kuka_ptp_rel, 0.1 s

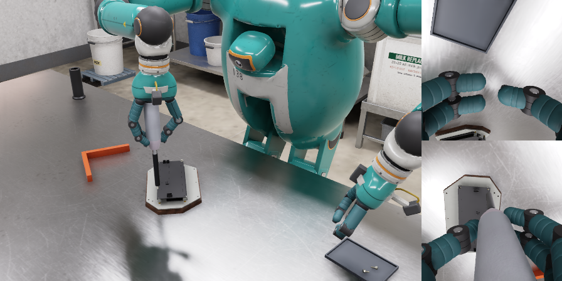R joints 96 30 -65 84 81 -97 109, 497 5 183, 6 -3 -100, 81 -58 6, 18, tips 0 -17 143, 12 19 145, -12 16 145. L joints 44 101 -58 109 -63 42 23, 396 392 80, 18 -38 -91, 96 28 7, 10, tips 0 14 129, 12 -13 131, -12 -13 131. Torso joints 458. Base. Camera 1029 642 608, -66 -59 -47, -66 75 -1

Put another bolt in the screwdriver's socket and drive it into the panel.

R: GRIP(3.5)
L: PTP_REL {A1 0.36, A2 0.34, A3 -0.53, A4 -0.42, A5 -1.77, A6 1.49, A7 7.57}
L: GRIP(10.6)
